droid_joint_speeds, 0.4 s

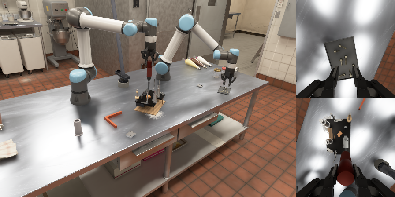R joints 41 0 95 96 89 101, 345 6 312, -1 1 -100, -87 -49 0, 36. L joints -40 23 105 128 90 -117, 585 691 75, 0 0 -100, 97 24 0, 34. Camera 1461 -911 775, -68 56 -46, 62 79 4

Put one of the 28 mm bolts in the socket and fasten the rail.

[0.00, 0.00, 0.02, 0.02, 0.00, 0.00, 1.00, 0.00, 0.00, 0.00, 0.00, 0.00, 0.00, 0.60]
